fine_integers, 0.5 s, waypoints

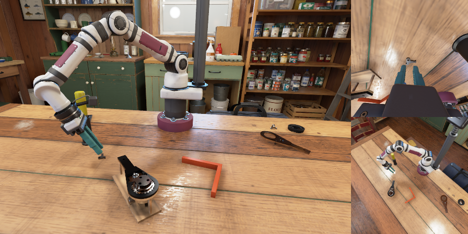R 316 -224 39, -22 38 -90, -93 -35 8, 17. Camera 861 99 395, -92 -10 -38, -12 99 1
31605,-22429,3909,-23542,16689,6091,1684

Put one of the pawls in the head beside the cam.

30876,-22451,4435,-17964,25112,3989,1384
